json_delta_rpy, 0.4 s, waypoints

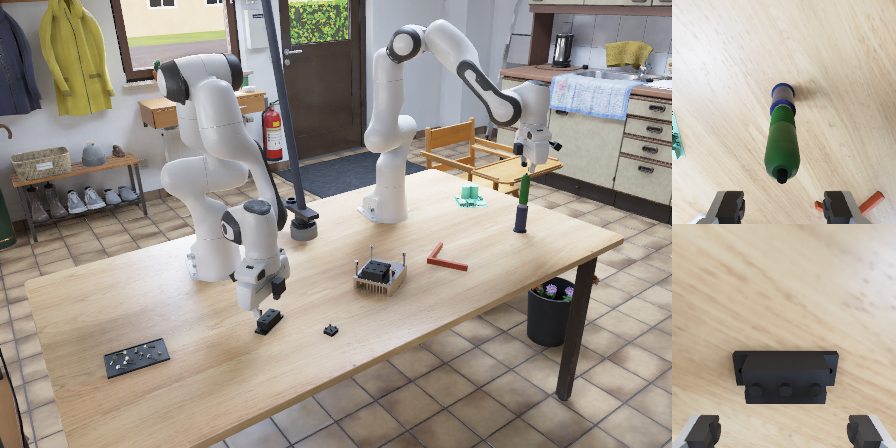R 430 -367 70, 1 0 -100, -50 87 -1, 79. L 453 646 248, 0 0 -100, 87 -50 0, 49. Camera 1549 -870 845, -76 50 -41, 56 83 -3

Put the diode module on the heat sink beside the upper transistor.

{"right": {"position": {"x": -2.4, "y": -0.3, "z": -45.7}, "rotation": {"roll": 0.3, "pitch": 0.4, "yaw": 0.2}}, "left": {"position": {"x": -0.2, "y": 0.3, "z": 0.0}, "rotation": {"roll": -0.1, "pitch": 0.0, "yaw": 0.0}}}
